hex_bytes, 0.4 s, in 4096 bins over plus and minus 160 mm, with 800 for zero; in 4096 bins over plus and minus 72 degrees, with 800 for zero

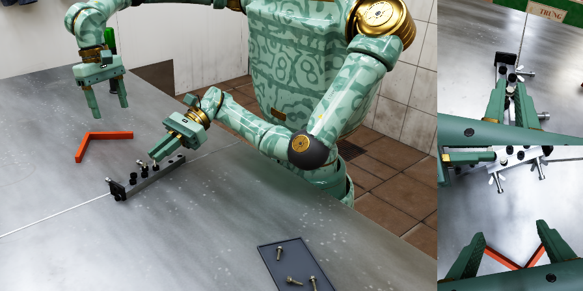R -269 467 965, 18 97 -16, -68 1 -73, 70. L -151 550 879, -69 34 -64, -68 0 74, 13. Base. Camera 613, 0 51 86, 100 0 0

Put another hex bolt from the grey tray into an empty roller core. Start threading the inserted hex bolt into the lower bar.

8008008008008008005C87F38027F7800800800EE8800800800
